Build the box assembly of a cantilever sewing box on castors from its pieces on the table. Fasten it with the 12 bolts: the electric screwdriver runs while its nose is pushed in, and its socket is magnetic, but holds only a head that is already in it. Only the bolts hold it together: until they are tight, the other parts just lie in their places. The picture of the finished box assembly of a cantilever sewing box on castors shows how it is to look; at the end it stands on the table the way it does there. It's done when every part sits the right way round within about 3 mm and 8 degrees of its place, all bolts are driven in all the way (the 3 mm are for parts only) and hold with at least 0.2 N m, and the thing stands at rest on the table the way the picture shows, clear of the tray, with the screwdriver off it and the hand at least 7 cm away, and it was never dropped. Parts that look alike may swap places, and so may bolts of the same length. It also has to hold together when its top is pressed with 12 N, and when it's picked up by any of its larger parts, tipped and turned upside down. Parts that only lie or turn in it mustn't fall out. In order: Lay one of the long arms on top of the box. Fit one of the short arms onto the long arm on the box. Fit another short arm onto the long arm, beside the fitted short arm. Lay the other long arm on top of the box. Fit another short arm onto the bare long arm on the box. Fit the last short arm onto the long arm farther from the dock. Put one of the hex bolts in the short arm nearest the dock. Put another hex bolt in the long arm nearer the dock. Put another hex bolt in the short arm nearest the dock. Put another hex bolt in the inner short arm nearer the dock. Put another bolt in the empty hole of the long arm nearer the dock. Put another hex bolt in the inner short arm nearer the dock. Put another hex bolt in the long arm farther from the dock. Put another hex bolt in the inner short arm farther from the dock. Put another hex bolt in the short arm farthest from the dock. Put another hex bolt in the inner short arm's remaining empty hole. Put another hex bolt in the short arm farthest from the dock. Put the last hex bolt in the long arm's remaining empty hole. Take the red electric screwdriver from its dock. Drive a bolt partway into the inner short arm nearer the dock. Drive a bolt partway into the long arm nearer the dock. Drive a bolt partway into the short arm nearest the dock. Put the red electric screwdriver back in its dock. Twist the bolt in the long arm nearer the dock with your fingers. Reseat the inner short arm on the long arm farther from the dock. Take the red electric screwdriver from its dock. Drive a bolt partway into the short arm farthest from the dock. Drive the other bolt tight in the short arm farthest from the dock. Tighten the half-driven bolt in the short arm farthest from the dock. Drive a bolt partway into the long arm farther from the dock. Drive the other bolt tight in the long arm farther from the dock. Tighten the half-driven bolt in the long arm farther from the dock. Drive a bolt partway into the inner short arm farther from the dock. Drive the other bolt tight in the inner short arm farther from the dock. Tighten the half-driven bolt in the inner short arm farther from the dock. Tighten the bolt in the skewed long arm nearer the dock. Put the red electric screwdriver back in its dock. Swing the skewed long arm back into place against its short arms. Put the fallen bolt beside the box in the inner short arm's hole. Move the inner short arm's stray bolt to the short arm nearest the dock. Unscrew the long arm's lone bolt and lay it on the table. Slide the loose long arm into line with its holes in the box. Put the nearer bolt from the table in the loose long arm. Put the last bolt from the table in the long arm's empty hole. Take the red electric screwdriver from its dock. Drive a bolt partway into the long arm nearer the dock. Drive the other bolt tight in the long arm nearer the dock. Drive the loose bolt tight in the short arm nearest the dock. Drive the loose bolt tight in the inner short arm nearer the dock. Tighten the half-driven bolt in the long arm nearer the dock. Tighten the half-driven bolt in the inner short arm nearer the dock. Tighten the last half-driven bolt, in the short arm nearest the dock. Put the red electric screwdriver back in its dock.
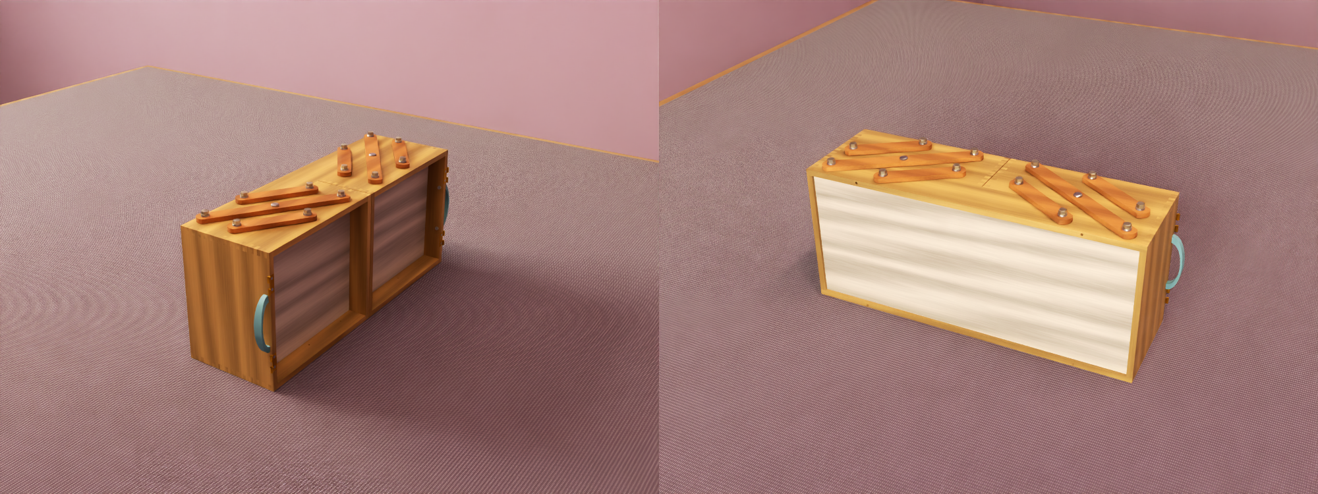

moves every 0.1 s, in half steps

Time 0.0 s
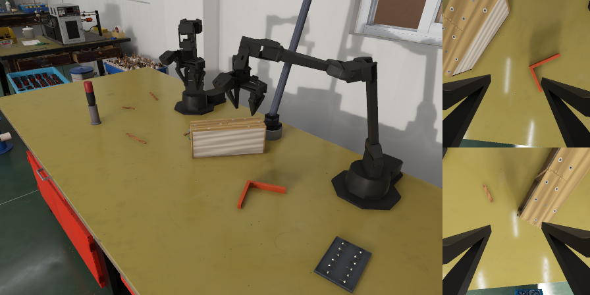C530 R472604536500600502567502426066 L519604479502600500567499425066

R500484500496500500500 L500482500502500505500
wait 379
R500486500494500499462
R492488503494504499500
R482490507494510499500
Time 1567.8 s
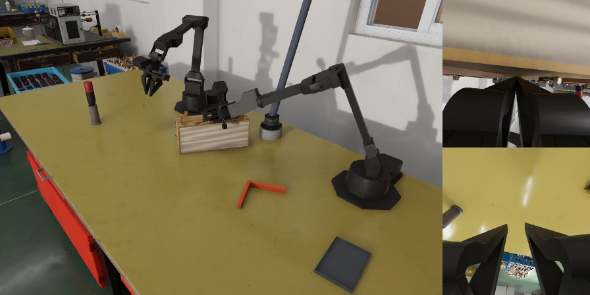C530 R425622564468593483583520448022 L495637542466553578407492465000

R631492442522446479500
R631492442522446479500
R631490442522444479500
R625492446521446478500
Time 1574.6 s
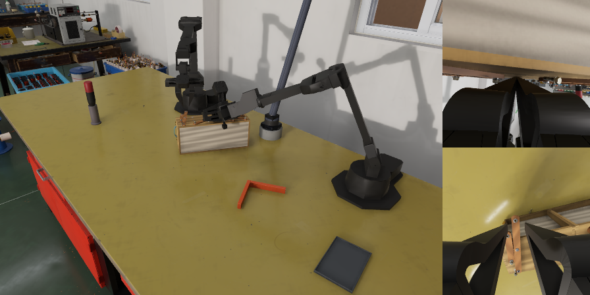C530 R464628549496600501600504508022 L495637543466552578407492465000

hold
hold
hold
hold
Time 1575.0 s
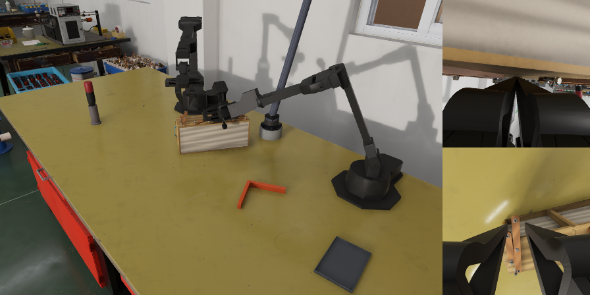C530 R464628549496600501600504508022 L495637543466552578407492465000

hold
hold
hold
hold
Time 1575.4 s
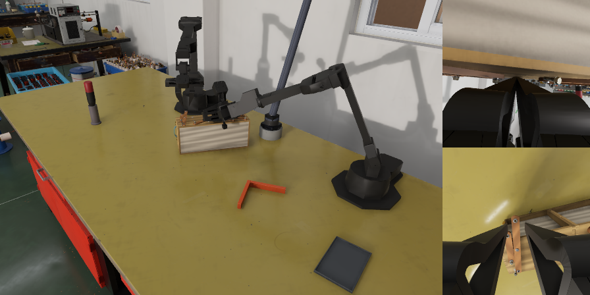C530 R464628549496600501600504508022 L495637543466552578407492465000

hold
hold
hold
hold
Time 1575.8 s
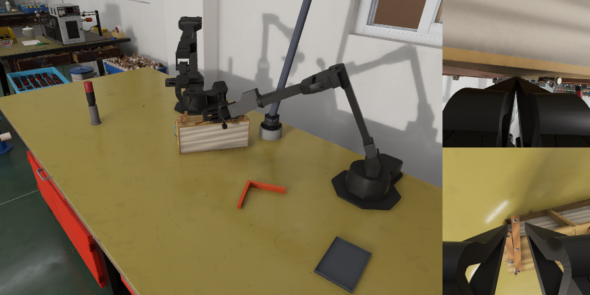C530 R464628549496600501600504508022 L495637543466552578407492465000

hold
hold
hold
hold
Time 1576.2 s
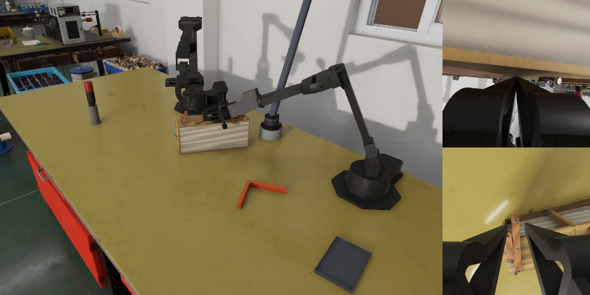C530 R464628549496600501600504508022 L495637543466552578407492465000

R502492495
R500496496496500500500
R496504498498500499500
R496514500
